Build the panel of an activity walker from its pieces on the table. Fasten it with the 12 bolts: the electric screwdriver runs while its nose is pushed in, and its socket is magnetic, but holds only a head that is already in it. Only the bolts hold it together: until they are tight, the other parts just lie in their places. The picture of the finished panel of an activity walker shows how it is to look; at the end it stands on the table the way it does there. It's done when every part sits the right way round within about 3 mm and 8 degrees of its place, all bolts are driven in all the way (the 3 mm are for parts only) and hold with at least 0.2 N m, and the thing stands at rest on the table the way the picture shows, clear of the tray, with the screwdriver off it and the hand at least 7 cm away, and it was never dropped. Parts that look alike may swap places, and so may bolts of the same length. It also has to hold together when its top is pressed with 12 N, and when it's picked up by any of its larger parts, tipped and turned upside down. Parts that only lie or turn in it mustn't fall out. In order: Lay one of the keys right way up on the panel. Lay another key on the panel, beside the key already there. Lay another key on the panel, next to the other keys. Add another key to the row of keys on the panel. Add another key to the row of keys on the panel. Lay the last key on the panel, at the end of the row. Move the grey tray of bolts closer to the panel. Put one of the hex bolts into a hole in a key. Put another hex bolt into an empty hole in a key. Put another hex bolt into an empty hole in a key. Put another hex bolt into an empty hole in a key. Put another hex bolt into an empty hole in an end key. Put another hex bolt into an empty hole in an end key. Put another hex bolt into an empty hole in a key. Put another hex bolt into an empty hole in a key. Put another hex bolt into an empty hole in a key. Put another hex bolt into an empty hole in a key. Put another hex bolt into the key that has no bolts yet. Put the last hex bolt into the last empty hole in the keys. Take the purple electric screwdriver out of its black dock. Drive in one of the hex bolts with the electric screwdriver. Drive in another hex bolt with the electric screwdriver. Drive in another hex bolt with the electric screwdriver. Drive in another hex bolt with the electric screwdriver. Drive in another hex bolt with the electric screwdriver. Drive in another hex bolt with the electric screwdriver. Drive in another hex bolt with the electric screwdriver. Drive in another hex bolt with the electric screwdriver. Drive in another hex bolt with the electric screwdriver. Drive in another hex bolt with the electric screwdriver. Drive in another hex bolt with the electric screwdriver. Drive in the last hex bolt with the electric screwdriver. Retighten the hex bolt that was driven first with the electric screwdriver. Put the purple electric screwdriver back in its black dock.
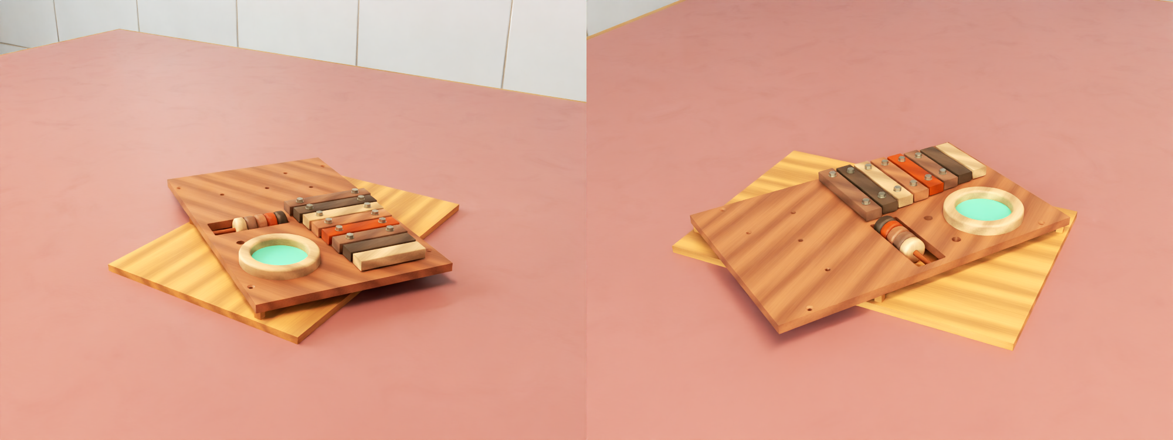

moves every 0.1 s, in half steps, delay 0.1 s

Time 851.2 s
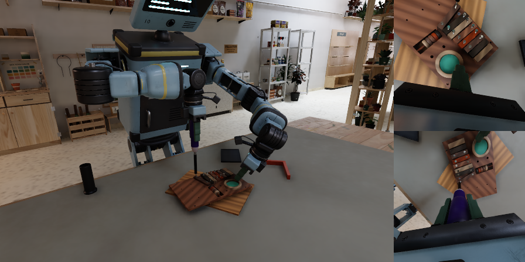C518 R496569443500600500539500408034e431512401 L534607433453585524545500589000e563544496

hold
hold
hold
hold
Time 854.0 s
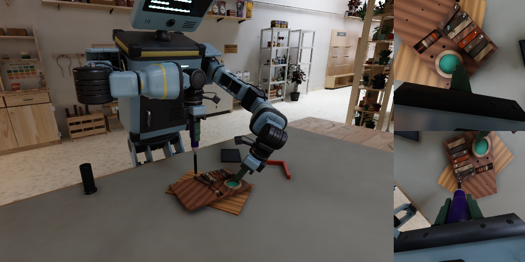C518 R496569443500600500539500408034e431512401 L534607433453585524545500589000e563544496

hold
hold
hold
hold
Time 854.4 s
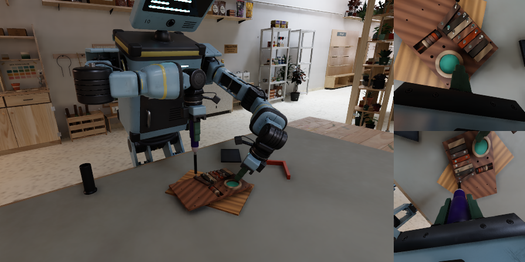C518 R496569443500600500539500408034e431512401 L534607433453585524545500589000e563544496

hold
hold
hold
hold
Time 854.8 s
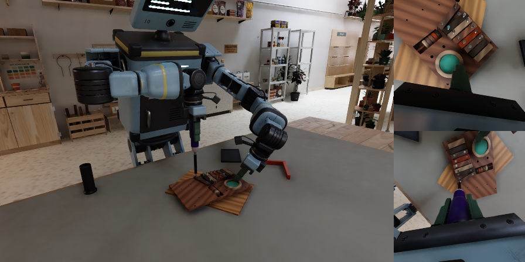C518 R496569443500600500539500408034e431512401 L534607433453585524545500589000e563544496

hold
hold
hold
hold
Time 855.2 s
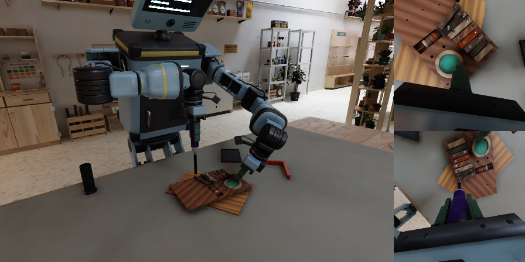C518 R496569443500600500539500408034e431512401 L534607433453585524545500589000e563544496

hold
hold
hold
hold
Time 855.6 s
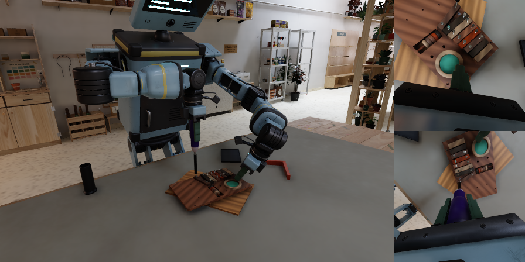C518 R496569443500600500539500408034e431512401 L534607433453585524545500589000e563544496

hold
hold
hold
hold
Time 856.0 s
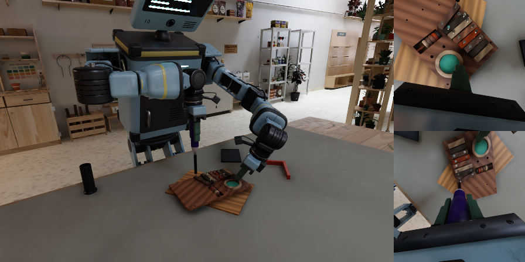C518 R496569443500600500539500408034e431512401 L534607433453585524545500589000e563544496

hold
hold
hold
hold
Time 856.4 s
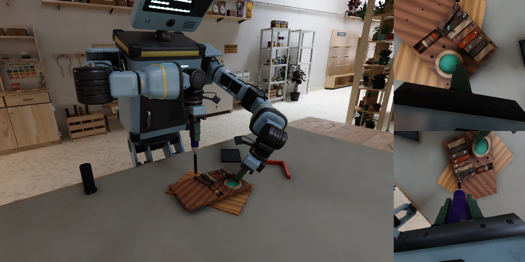C518 R496569443500600500539500408034e431512401 L534607433453585524545500589000e563544496

hold
hold
hold
hold
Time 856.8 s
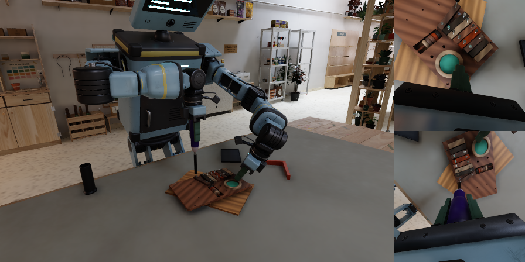C518 R496569443500600500539500408034e431512401 L534607433453585524545500589000e563544496

hold
hold
hold
hold
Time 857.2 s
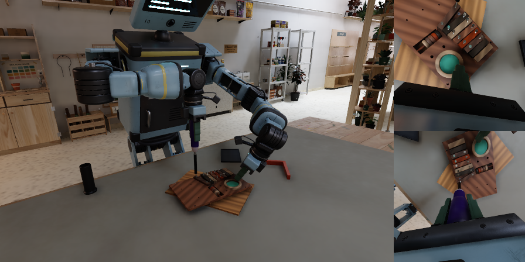C518 R496569443500600500539500408034e431512401 L534607433453585524545500589000e563544496

hold
hold
hold
hold
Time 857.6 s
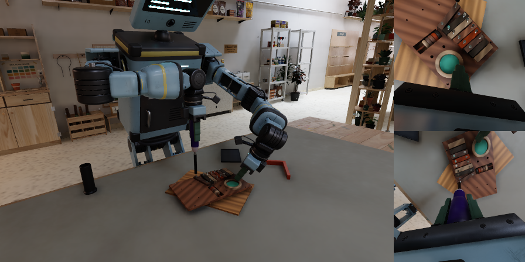C518 R496569443500600500539500408034e431512401 L534607433453585524545500589000e563544496

hold
hold
hold
hold
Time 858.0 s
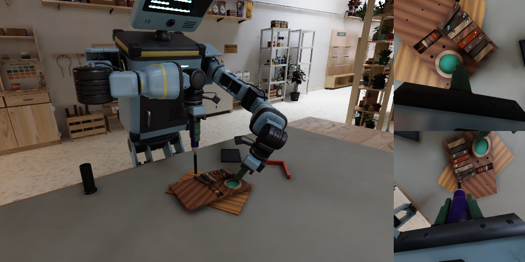C518 R496569443500600500539500408034e431512401 L534607433453585524545500589000e563544496

hold
hold
hold
hold
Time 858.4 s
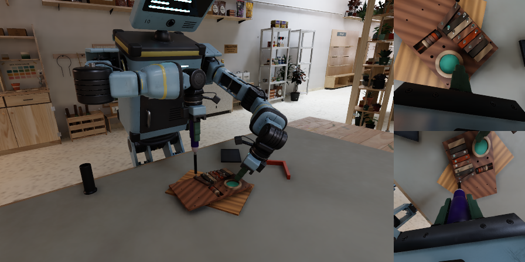C518 R496569443500600500539500408034e431512401 L534607433453585524545500589000e563544496

hold
hold
hold
hold
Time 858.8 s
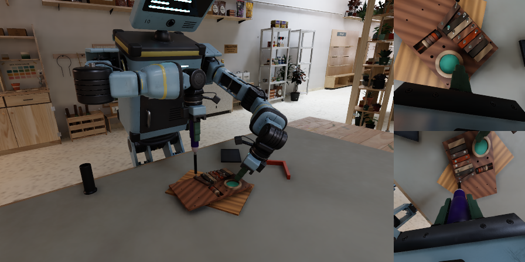C518 R496569443500600500539500408034e431512401 L534607433453585524545500589000e563544496

hold
hold
hold
hold
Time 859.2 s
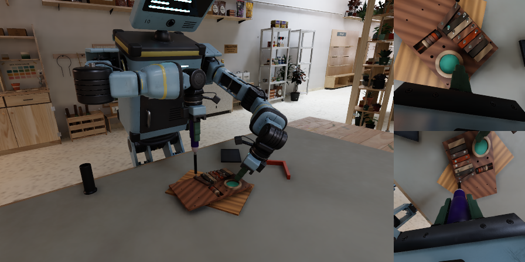C518 R496569443500600500539500408034e431512401 L534607433453585524545500589000e563544496

hold
hold
hold
hold
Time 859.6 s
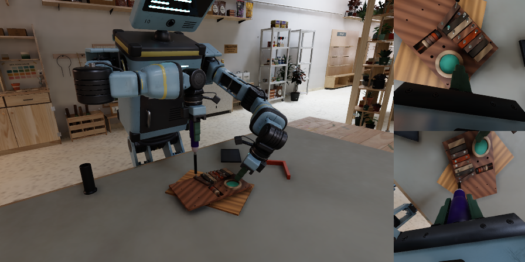C518 R496569443500600500539500408034e431512401 L534607433453585524545500589000e563544496

hold
hold
hold
hold
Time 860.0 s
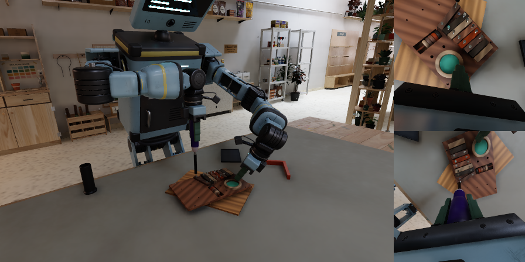C518 R496569443500600500539500408034e431512401 L534607433453585524545500589000e563544496

hold
hold
hold
hold
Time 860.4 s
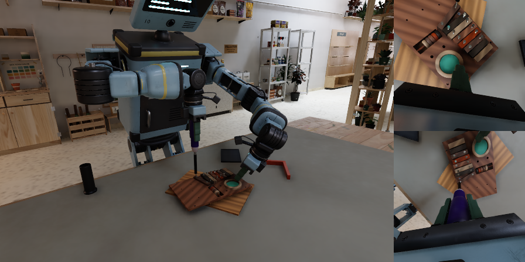C518 R496569443500600500539500408034e431512401 L534607433453585524545500589000e563544496

hold
hold
hold
hold
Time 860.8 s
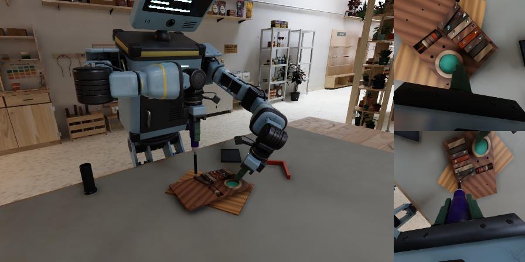C518 R496569443500600500539500408034e431512401 L534607433453585524545500589000e563544496

hold
hold
hold
hold
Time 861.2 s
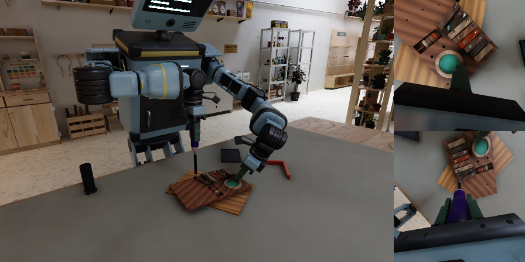C518 R496569443500600500539500408034e431512401 L534607433453585524545500589000e563544496

hold
hold
R503500498
R503500495
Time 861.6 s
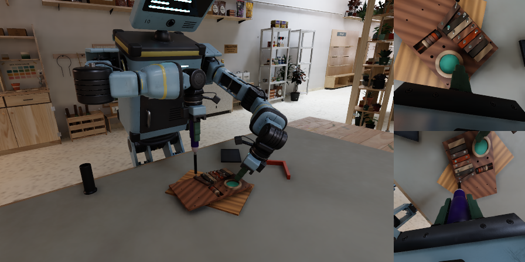C518 R496569443500600500539500408034e431512401 L534607433453585524545500589000e563544496

R505500493
hold
R505500496
R505500496
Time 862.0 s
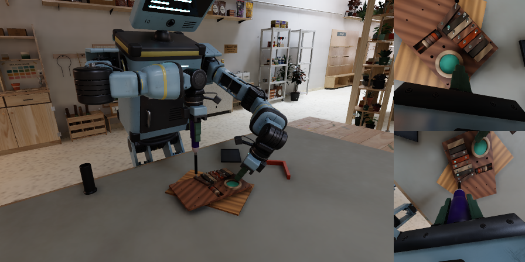C518 R496569442500600500539500408034e431512401 L534607433453585524545500589000e563544496

R502500496
R500502497
hold
R502502499
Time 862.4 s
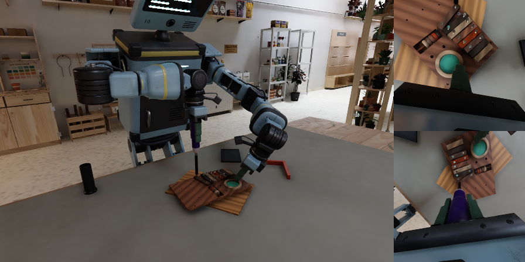C518 R496570441500600500539500408034e431513401 L534607433453585524545500589000e563544496

hold
hold
R502500499
hold
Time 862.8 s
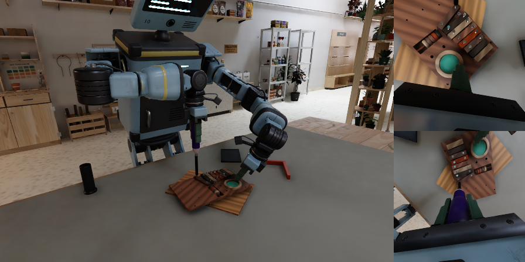C518 R497570441500600500539500408034e431513401 L534607433453585524545500589000e563544496

hold
hold
hold
hold
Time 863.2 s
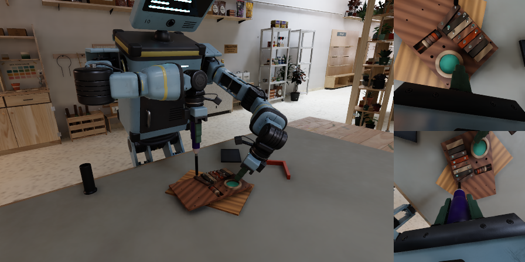C518 R497570441500600500539500408034e431513401 L534607433453585524545500589000e563544496

hold
hold
hold
hold
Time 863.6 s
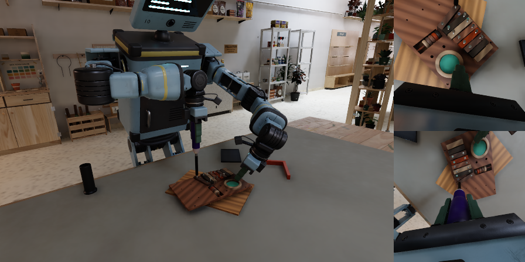C518 R497570441500600500539500408034e431513401 L534607433453585524545500589000e563544496

hold
hold
hold
hold
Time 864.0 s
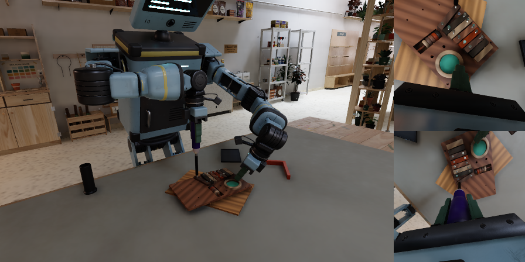C518 R497570441500600500539500408034e431513401 L534607433453585524545500589000e563544496

hold
hold
hold
hold
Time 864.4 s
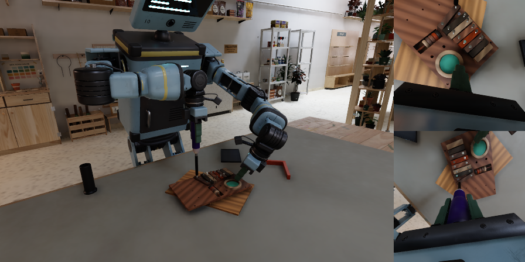C518 R497570441500600500539500408034e431513401 L534607433453585524545500589000e563544496

hold
hold
hold
hold
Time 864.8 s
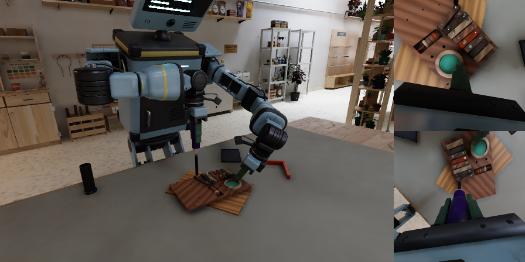C518 R497570441500600500539500408034e431513401 L534607433453585524545500589000e563544496

hold
hold
hold
hold
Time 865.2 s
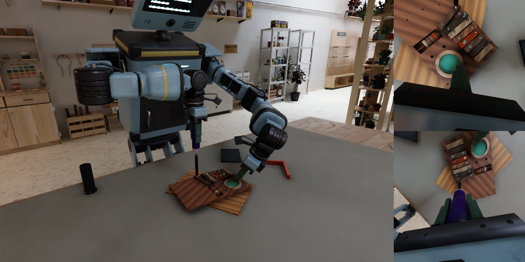C518 R497570441500600500539500408034e431513401 L534607433453585524545500589000e563544496

hold
hold
hold
hold
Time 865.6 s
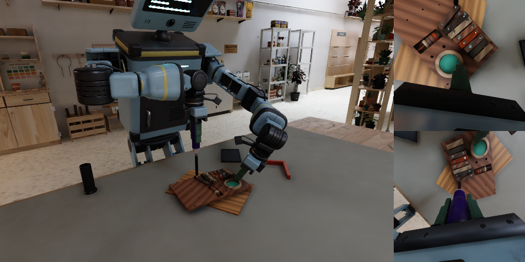C518 R497570441500600500539500408034e431513401 L534607433453585524545500589000e563544496

hold
hold
hold
hold
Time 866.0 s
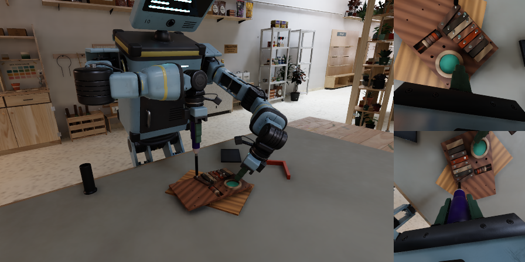C518 R497570441500600500539500408034e431513401 L534607433453585524545500589000e563544496

hold
hold
hold
hold
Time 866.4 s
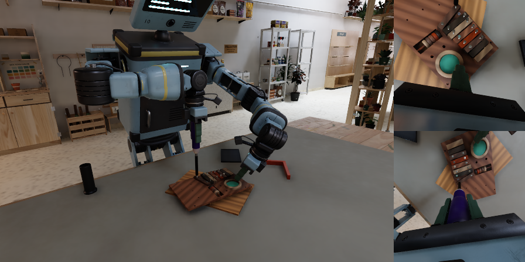C518 R497570441500600500539500408034e431513401 L534607433453585524545500589000e563544496

hold
hold
hold
hold
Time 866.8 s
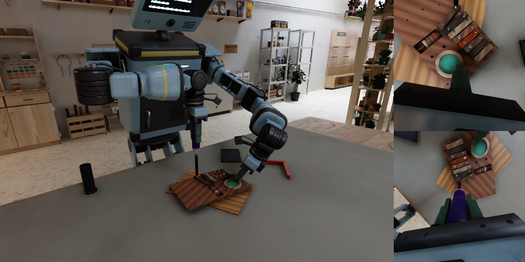C518 R497570441500600500539500408034e431513401 L534607433453585524545500589000e563544496

hold
hold
hold
hold
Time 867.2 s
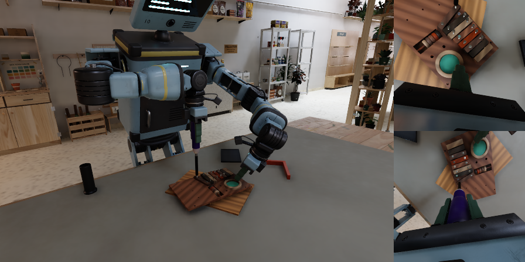C518 R497570441500600500539500408034e431513401 L534607433453585524545500589000e563544496

hold
hold
hold
hold
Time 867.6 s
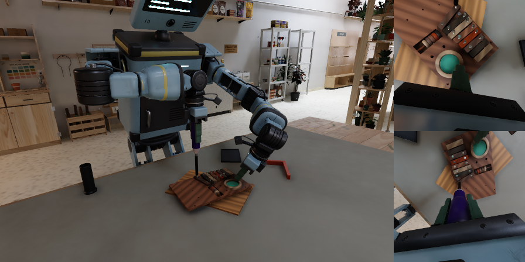C518 R497570441500600500539500408034e431513401 L534607433453585524545500589000e563544496

hold
hold
hold
hold
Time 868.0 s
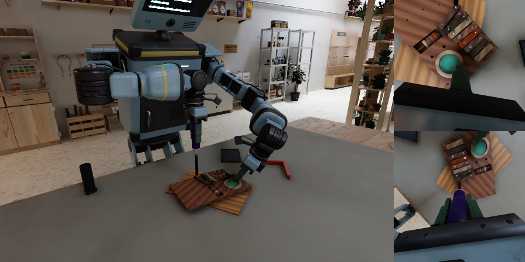C518 R497570441500600500539500408034e431513401 L534607433453585524545500589000e563544496

hold
hold
hold
hold
